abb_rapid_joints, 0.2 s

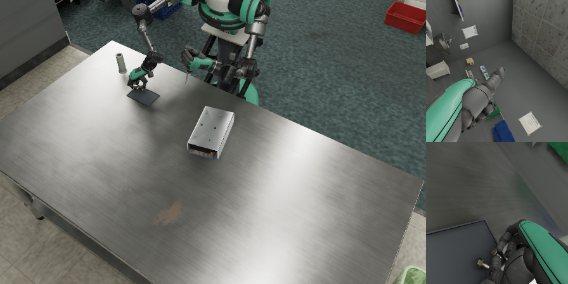R joints 81 31 -82 87 34 -99 108, 608 -177 1, 3 -3 -100, 59 -81 4, 0, tips 18 36 105, 18 59 106, 6 43 72, -10 40 64, -21 39 58. L joints 53 11 9 87 107 -64 41, 603 158 413, -23 -87 43, -97 19 -15, 0, tips 67 -94 80, 22 -41 74, 5 -40 74, -11 -37 71, -27 -39 71. Torso joints 171. Base. Camera 1612 971 1349, -53 -35 -77, -55 83 -1
T_ROB_R: MoveAbsJ [80.8,31.3,-81.9,87.2,34.4,-98.6,108.0], vmax, fine, tool0;
T_ROB_R: g_MoveTo 0.2;
T_ROB_R: Set_thumb [17.9,36.0,104.8];
T_ROB_R: Set_index [18.4,59.4,106.4];
T_ROB_R: Set_middle [6.2,43.0,72.2];
T_ROB_R: Set_ring [-9.9,40.3,63.9];
T_ROB_R: Set_little [-21.4,39.5,57.6];
T_ROB_L: MoveAbsJ [52.5,11.5,8.7,87.5,106.6,-63.7,41.2], vmax, fine, tool0;
T_ROB_L: g_MoveTo 0.0;
T_ROB_L: Set_thumb [67.1,-94.5,79.8];
T_ROB_L: Set_index [21.7,-40.9,74.4];
T_ROB_L: Set_middle [4.8,-39.5,73.5];
T_ROB_L: Set_ring [-11.4,-36.9,71.2];
T_ROB_L: Set_little [-27.3,-38.8,71.2];
Set_torso [170.8];
Set_base [0.0,0.0,0.0];

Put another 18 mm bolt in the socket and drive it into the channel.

T_ROB_R: g_MoveTo 0.4;
T_ROB_R: Set_thumb [18.1,38.1,104.2];
T_ROB_R: Set_index [19.1,57.6,105.4];
T_ROB_R: Set_middle [6.2,43.0,69.2];
T_ROB_R: Set_ring [-9.9,40.4,60.9];
T_ROB_R: Set_little [-20.4,40.5,55.6];
T_ROB_L: MoveAbsJ [52.6,11.6,8.6,87.5,106.6,-63.8,41.2], vmax, fine, tool0;
T_ROB_L: Set_thumb [63.5,-95.9,79.7];
T_ROB_L: Set_index [22.2,-41.9,71.4];
T_ROB_L: Set_middle [4.9,-40.7,69.5];
T_ROB_L: Set_ring [-11.5,-38.3,66.6];
T_ROB_L: Set_little [-27.4,-39.3,68.8];
